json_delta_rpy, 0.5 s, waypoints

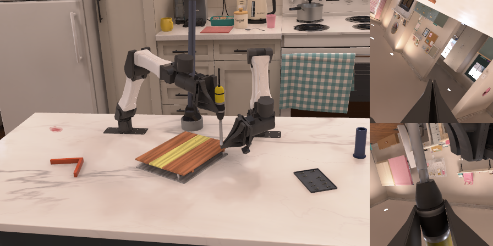R 474 194 1033, 55 82 -17, -83 55 0, 32. L 467 204 891, 60 -80 -8, 74 59 -33, 1. Camera 2036 417 1634, -90 -20 -38, -19 98 -6

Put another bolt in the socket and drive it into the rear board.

{"right": {"position": {"x": -1.2, "y": 0.6, "z": -1.5}, "rotation": {"roll": -0.3, "pitch": 0.1, "yaw": 1.5}, "grip": 0.36}, "left": {"position": {"x": 1.0, "y": 1.9, "z": -1.1}, "rotation": {"roll": 9.8, "pitch": -12.2, "yaw": -3.1}, "grip": 0.00}}
